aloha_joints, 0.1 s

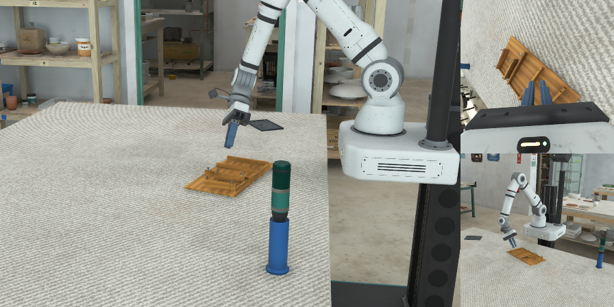R joints 14 37 123 65 43 -94, 510 34 835, 13 61 -78, 41 -75 -52, 11. Torso joints 480. Base. Camera 301 1738 1335, 11 -95 -30, -99 -12 1
[0.238, 0.653, 2.145, 1.141, 0.754, -1.638, 0.10, 0.480, 0.000, 0.000, 0.000]

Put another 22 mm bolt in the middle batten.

[0.360, 0.664, 2.150, 1.141, 0.787, -1.455, 0.10, 0.480, 0.000, 0.000, 0.000]
